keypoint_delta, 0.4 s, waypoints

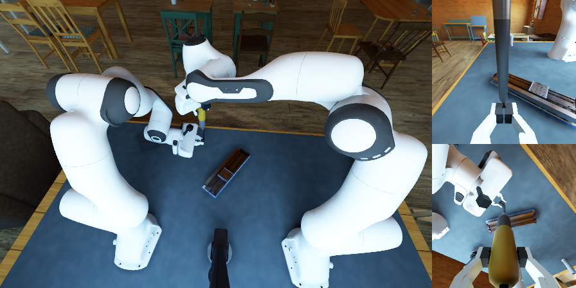R -63 549 576, 0 100 -1, 82 0 57, 34. L -74 768 575, 98 15 -9, -9 0 -100, 2. Camera 904, 0 81 59, 100 0 0

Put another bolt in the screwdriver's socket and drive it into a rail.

R500499499526500523474500476 L500500500500500504500500495
